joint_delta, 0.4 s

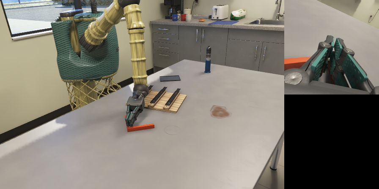R joints 131 30 -31 115 -123 -64 -5, 449 -833 811, -11 -96 -26, -99 12 0, 5. Torso joints 523. Base. Camera 678 -1735 1374, -16 89 -42, 99 15 -6

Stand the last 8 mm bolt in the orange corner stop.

R498501500500498499503495 B500500500
